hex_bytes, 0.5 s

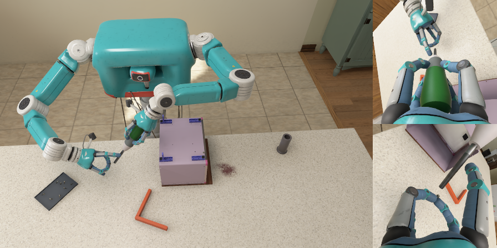R -311 976 623, 82 57 5, 6 -1 -100, 0, tips 0 -5 110, 75 0 122, 0 6 110, -76 0 122. L -205 849 661, -58 78 -23, -39 -1 92, 29, tips 0 23 122, 21 0 123, 0 -19 122, -21 0 122. Base. Camera 1088, -1 76 65, 100 1 0

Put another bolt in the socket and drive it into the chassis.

8398098A89E47A681DFFF800800800800800800800800800800800800800800800800800800E32800800800800800800800800800800800800800800800
